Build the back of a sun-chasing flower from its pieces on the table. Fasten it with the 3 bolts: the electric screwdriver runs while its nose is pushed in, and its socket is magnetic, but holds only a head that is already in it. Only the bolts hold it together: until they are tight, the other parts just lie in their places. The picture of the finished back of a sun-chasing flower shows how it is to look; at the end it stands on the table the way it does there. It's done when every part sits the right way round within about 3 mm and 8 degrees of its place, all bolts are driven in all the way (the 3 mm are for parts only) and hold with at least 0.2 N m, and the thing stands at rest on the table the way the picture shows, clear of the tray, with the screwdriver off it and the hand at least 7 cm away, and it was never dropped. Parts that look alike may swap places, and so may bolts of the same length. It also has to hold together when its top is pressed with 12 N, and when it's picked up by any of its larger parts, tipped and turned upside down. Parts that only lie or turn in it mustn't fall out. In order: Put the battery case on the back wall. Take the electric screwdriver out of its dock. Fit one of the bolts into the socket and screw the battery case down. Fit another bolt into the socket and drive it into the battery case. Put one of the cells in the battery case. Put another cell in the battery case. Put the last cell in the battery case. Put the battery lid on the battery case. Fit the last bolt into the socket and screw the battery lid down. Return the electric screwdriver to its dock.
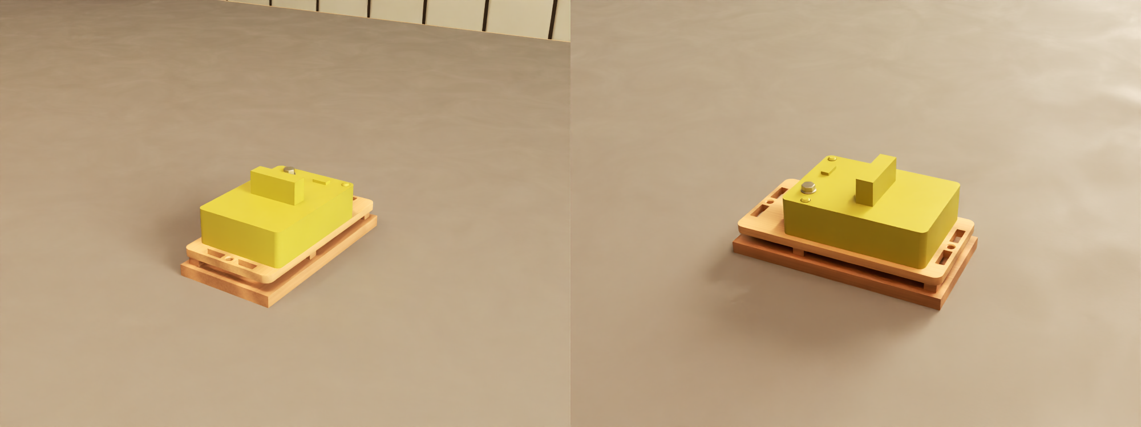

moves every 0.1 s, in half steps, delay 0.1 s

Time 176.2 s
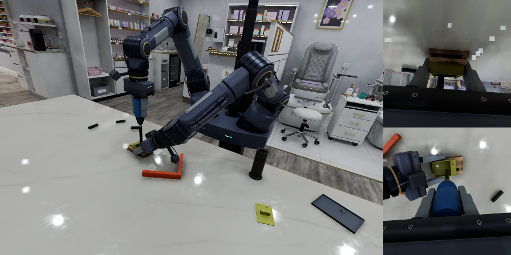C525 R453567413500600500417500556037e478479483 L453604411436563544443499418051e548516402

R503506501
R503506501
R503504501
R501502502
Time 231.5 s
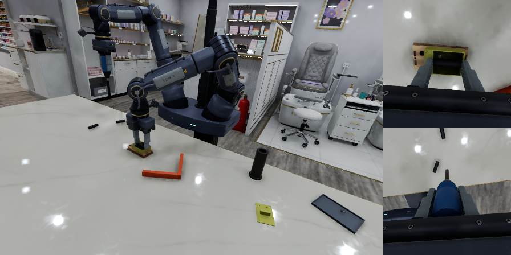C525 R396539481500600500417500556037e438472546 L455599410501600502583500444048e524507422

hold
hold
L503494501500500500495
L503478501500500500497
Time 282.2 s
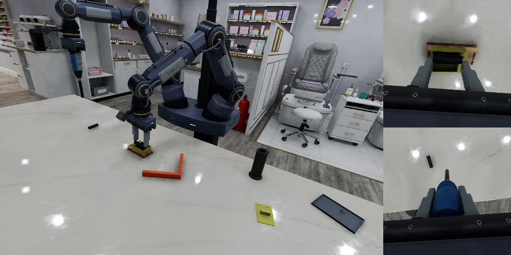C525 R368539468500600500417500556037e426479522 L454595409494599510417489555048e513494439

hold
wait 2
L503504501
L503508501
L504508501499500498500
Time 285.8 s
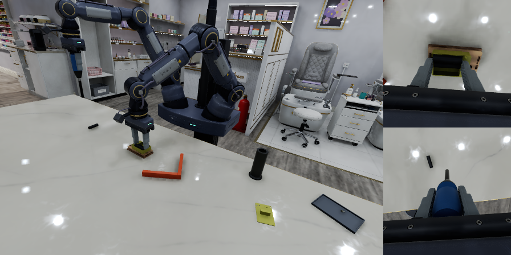C525 R368539468500600500417500556037e426479522 L454598409502600505417499556048e508496441

L502502499
L502502499
L502502499
L500502500
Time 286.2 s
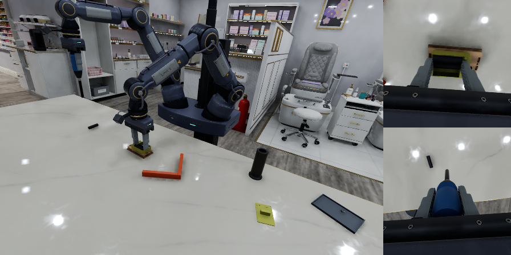C525 R368539468500600500417500556037e426479522 L454599408503600505417499556048e508496441

L502502499
L503498501
hold
hold
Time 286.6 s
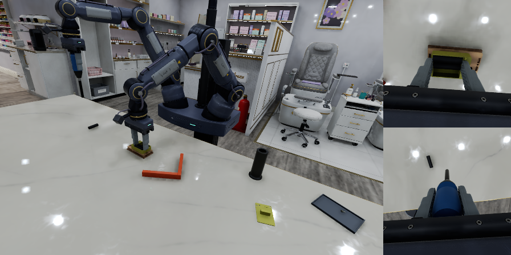C525 R368539468500600500417500556037e426479522 L454599408503600505417499556048e508497441

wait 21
L502498499
L502498499500500500514
L502498499500500500506
hold
hold
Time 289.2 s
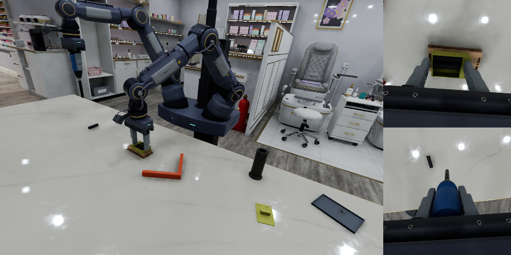C525 R368539468500600500417500556037e426479522 L454599408503600505417499556062e508497441

L503498501500500500495
hold
L501492502
L503476501
L503460501
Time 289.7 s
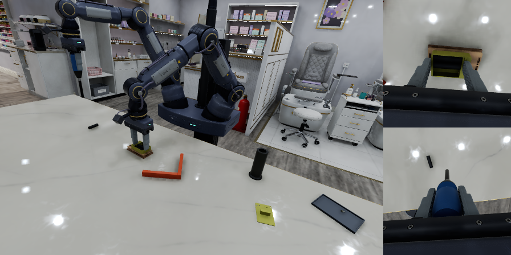C525 R368539468500600500417500556037e426479522 L454598408503600505417499556056e508496441

L502456499500500500497
L503464501500500500500
hold
L503492501
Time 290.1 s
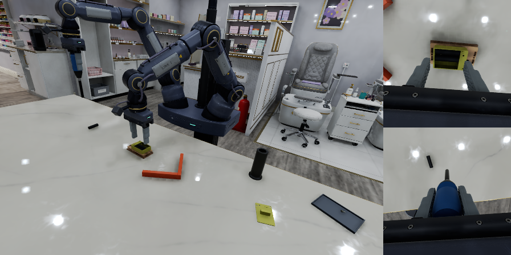C525 R368539468500600500417500556037e426479522 L454591408503600505417499556057e510493443

hold
hold
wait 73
B500495500
B500483500
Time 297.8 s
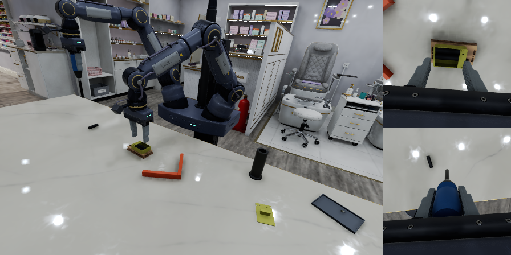C525 R368539468500600500417500556037e426479522 L454590408503600505417499556054e510493443

B500467500
B500454500
B500446500
B500443501
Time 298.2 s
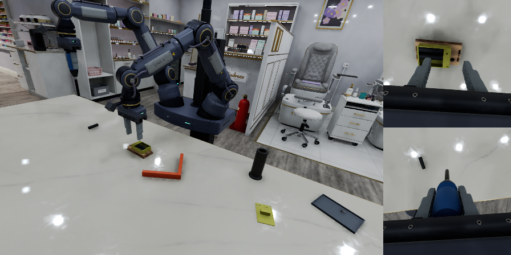C525 R359539474500600500417500556037e416479528 L445590414503600505417499556054e501493449

B500449501
B500460500
B500476500
hold
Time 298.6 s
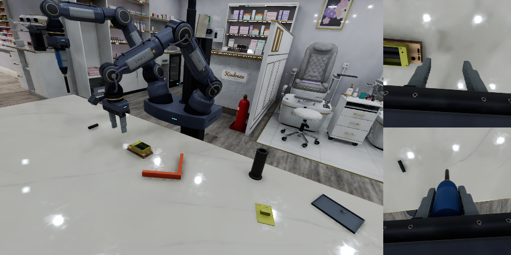C525 R340540485500600500417500556037e398479539 L426590425503600505417500556054e483493459

hold
hold
hold
hold
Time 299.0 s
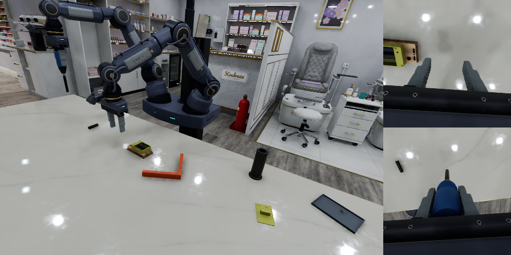C525 R340539485500600500417500556037e396479540 L426590425503600505417499556054e481493460

hold
hold
hold
hold
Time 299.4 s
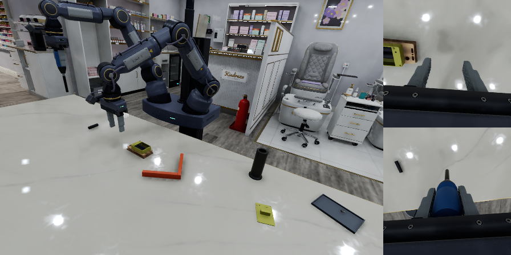C525 R339539485500600500417500556037e396479540 L425590426503600505417499556054e481493460

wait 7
L496498506500506500495
L479498520501520502500
L461500533499536503495
L444500545499550504500
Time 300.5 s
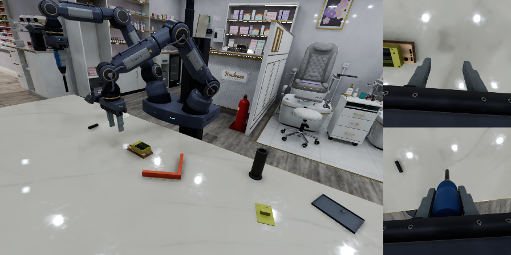C525 R339539485500600500417500556037e396479540 L423590427503600505420499560054e480494461

L434500553499558504500
L429500559499564504495
L428500559499566504500
L429498557499564504495
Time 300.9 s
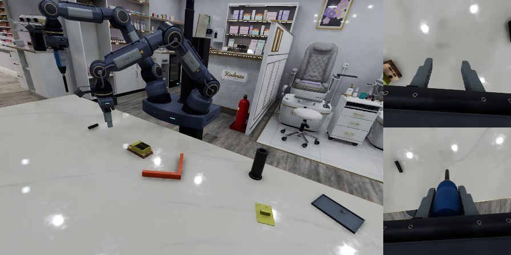C525 R339539485500600500417500556037e396479540 L410590437502600504450498586049e474497463

L428498559499564504500
L429500557497564503495
L429500559497564503500
L429498559499564503495
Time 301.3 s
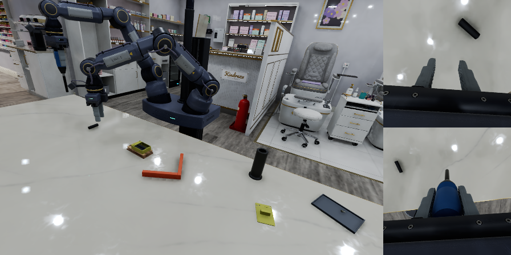C525 R339539485500600500417500556037e396479540 L395590449501600502494498600039e465503466

L433504557499562503500
L443522548499552503495
L459536534499538503500
L479542518499520503495
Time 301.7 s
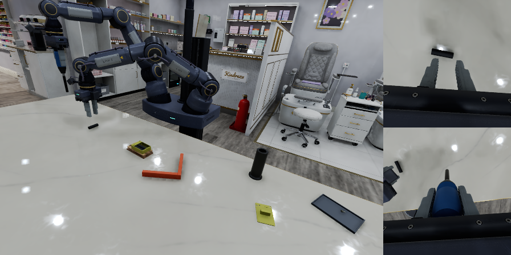C525 R339539486500600500417500556037e396479540 L381592460500600501536499593029e456513472

L497532503
L504516499501498502495
L504504501
L503500501500500500495
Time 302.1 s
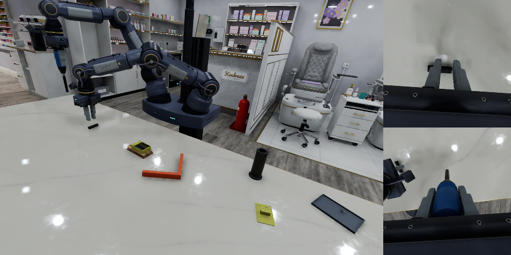C525 R339539485500600500417500556037e396479540 L378599463500600500544500590019e453517473

L503498501
L503498501500500500496
hold
L503498501500500500497
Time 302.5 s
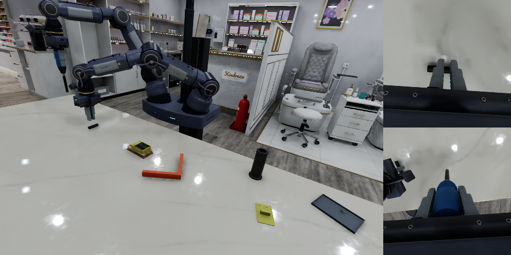C525 R339539486500600500417500556037e396479540 L378599463500600500544500590010e452517473

hold
L502498499500500500497
L504498499
hold
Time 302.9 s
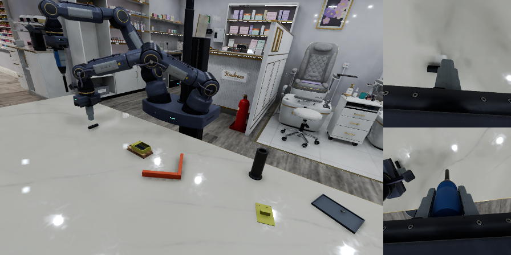C525 R339539486500600500417500556037e396479540 L378599463500600500544500590000e452518473

hold
L503498501
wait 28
L504500499
L507500495
L508502493
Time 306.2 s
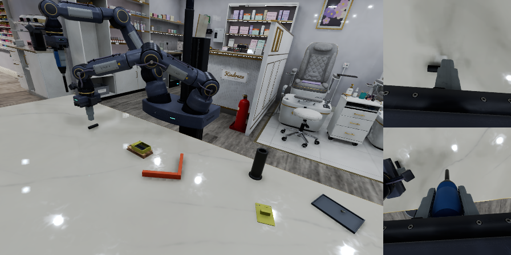C525 R339539486500600500417500556037e396479540 L378599462500600501544500590000e452518473

L507502491
L506504492
L506502494
L508502493
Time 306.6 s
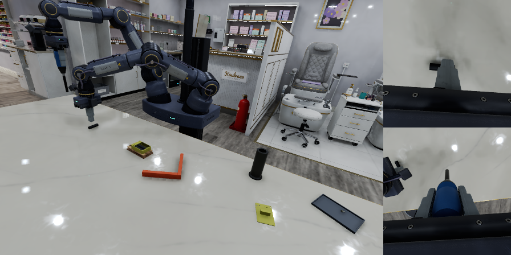C525 R339539485500600500417500556037e396479540 L379600460500600501544500590000e453518471

L507502491
L507504491
L506504494
L506504494
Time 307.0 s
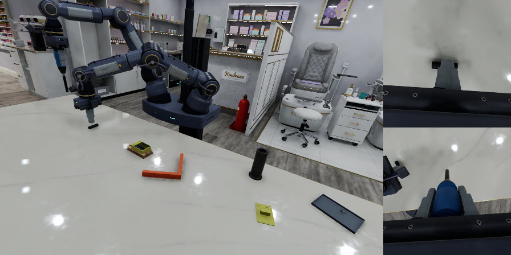C525 R339539485500600500417500556037e396479540 L380601459500600501544500590000e454518470

L507504495
L505506496
L504506499
L502508499
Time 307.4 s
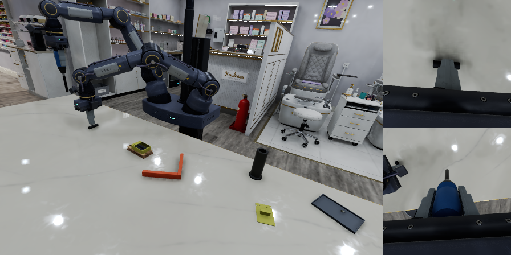C525 R339539485500600500417500556037e396479540 L380603458500600501544500590000e454518470

L503510501
L503508501
L503498501
hold
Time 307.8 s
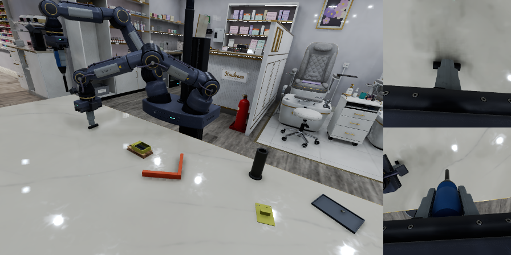C525 R339539486500600500417500556037e396479540 L380603458500600500544500590000e454518469

hold
hold
hold
hold
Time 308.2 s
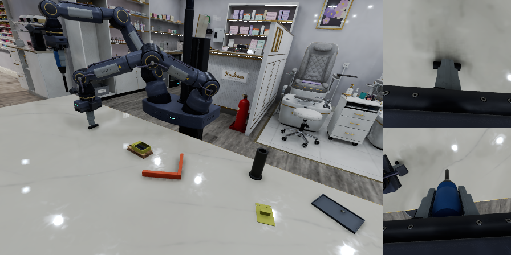C525 R339539485500600500417500556037e396479540 L380603458500600500544500590000e454518469

hold
hold
L503500501
L503502501
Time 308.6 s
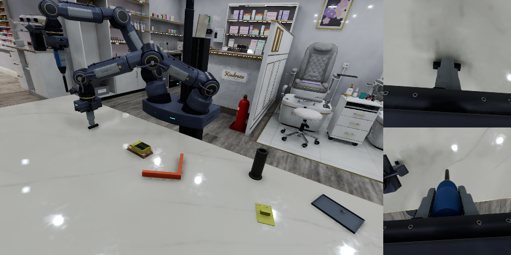C525 R339539485500600500417500556037e396479540 L380603458500600501544500590000e454518469

L506502498
L513502495
L517502494
L519502493
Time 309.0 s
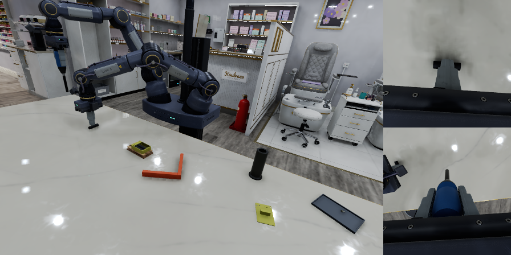C525 R339539486500600500417500556037e396479540 L381603457500600500544500590000e454518469

L517502494
L517502494
L517502494
L519502493
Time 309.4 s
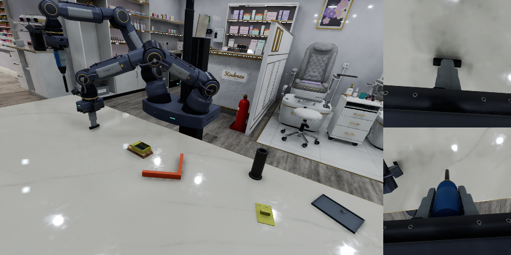C525 R339539485500600500417500556037e396479540 L384603456500600500544500590000e456515468

L519502493
L517502494
L513502495
hold
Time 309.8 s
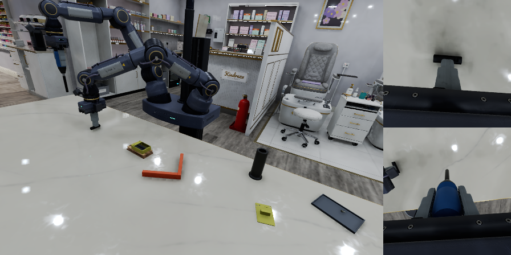C525 R339539485500600500417500556037e396479540 L387603455500600500544500590000e458513466

L506500498
L504498499
L504492499
L503486501
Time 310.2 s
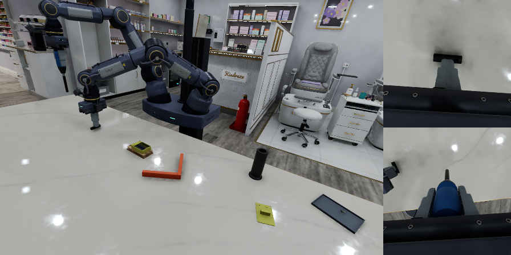C525 R339539485500600500417500556037e396479540 L387603454500600501544500590000e458513466

L496484508
L487486517
L482486521
L480486522
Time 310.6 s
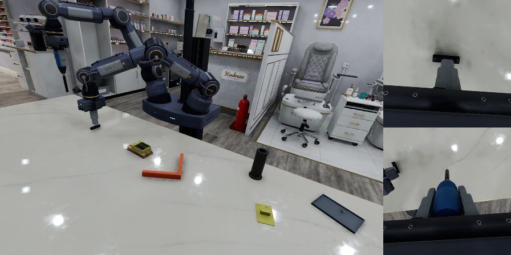C525 R339539485500600500417500556037e396479540 L385601456500600501544500590000e458513467

L486488515
hold
hold
hold
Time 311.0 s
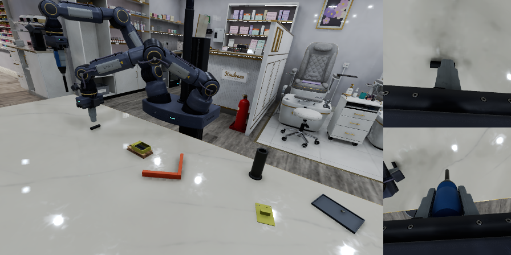C525 R339539485500600500417500556037e396479540 L383599459500600501544500590000e456514469

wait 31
L509502495
L518506485
L524512479
L521516482
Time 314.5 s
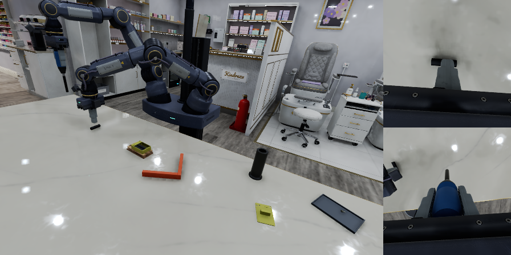C525 R339539486500600500417500556037e396479540 L385600457500600500544500590000e457513468

L514516491
L507514495
L500508500
L493502505
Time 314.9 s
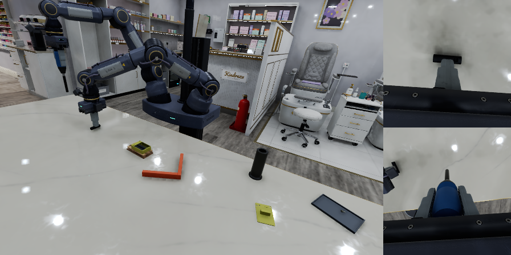C525 R339539486500600500417500556037e396479540 L387603455500600501544500590000e458513466

L486502507
L484502510
L484502510
L486502507
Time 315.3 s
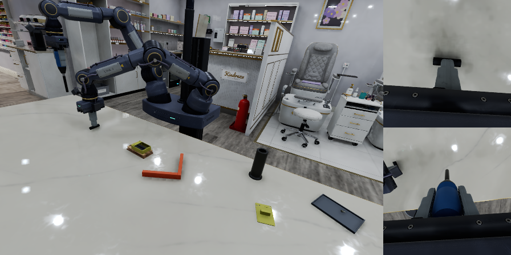C525 R339539486500600500417500556037e396479540 L384603456500600501544500590000e456515467

L489502506
hold
hold
L502498499
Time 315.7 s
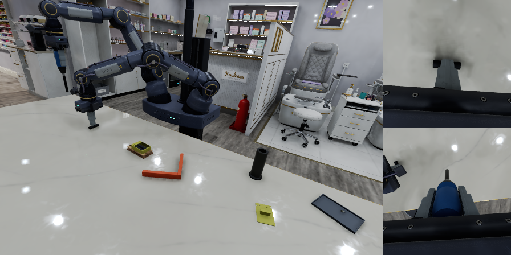C525 R339539486500600500417500556037e396479539 L382603457500600501544499590000e454517469

L502494499
L503488501
L501484504
L500484511
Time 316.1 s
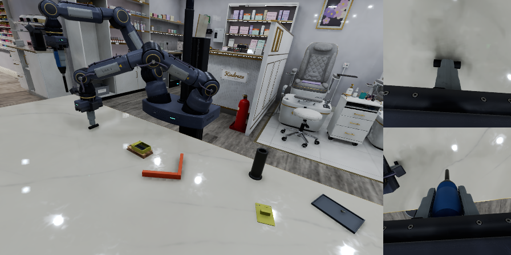C525 R339539485500600500417500556037e396479540 L382602457500600501544500590000e455517469

L496486514
L495486517
L496488512
hold
